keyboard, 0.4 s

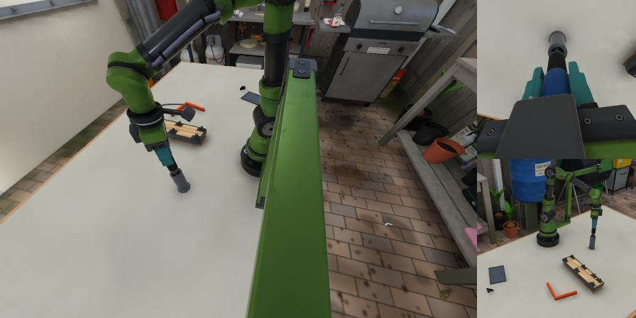R -206 349 288, -5 100 -2, -39 0 92, 35. Camera 540, 0 78 62, 100 0 0

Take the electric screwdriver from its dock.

> a1 r60 x35
